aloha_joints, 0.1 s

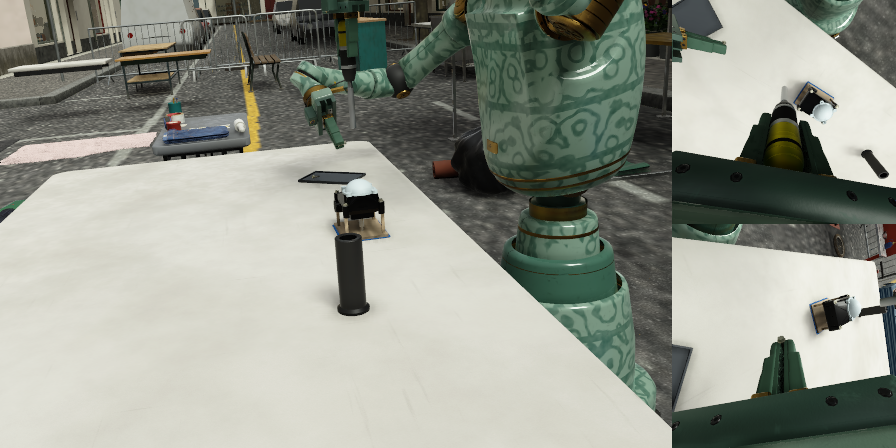R joints 46 44 -36 96 134 -102 65, 464 -169 121, -18 75 -64, 7 66 75, 3. L joints 135 9 -106 89 154 -100 121, 459 -1 336, 2 1 -100, -30 95 0, 31. Torso joints 273. Base. Camera 719 1387 428, -14 -94 -31, -98 17 -8
[2.356, 0.164, -1.846, 1.553, 2.690, -1.740, 2.109, 0.28, 0.803, 0.769, -0.629, 1.673, 2.339, -1.785, 1.126, 0.03, 0.273, 0.000, 0.000, 0.000]

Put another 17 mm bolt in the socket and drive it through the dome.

[2.357, 0.164, -1.845, 1.553, 2.692, -1.741, 2.109, 0.19, 0.821, 0.744, -0.674, 1.629, 2.417, -1.698, 1.320, 0.00, 0.274, 0.000, 0.000, 0.000]
